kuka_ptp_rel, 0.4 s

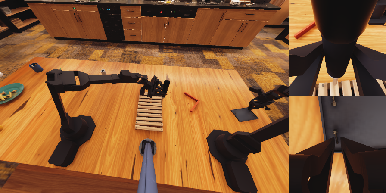R joints -43 17 108 0 55 -59, 347 -735 22, 1 0 -100, -28 96 -1, 8. L joints 55 22 89 76 38 87, 302 -78 184, -9 -90 -43, -100 10 0, 29. Camera -87 8 659, 58 6 -81, 11 -99 0

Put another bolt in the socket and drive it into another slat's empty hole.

R: PTP_REL {A1 -0.27, A2 0.39, A3 0.66, A4 0.03, A5 -1.07, A6 -0.36}
L: PTP_REL {A1 -0.12, A2 0.17, A3 0.39, A4 1.19, A5 -0.14, A6 -1.14}
L: GRIP(24.6)
